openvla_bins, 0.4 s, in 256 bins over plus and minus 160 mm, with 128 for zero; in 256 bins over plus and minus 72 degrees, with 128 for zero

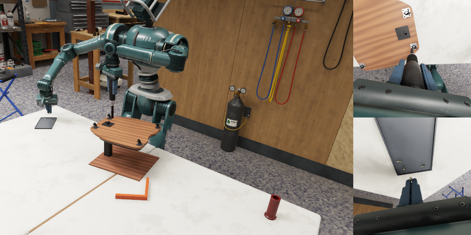R -788 -40 1733, -18 69 70, -96 3 -27, 2. L -315 -132 1371, -9 91 41, -68 -36 64, 35. Base. Camera 808, 10 -91 -41

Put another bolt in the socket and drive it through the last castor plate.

128 128 128 128 128 128 0 130 117 123 128 128 128 47 128 128 128
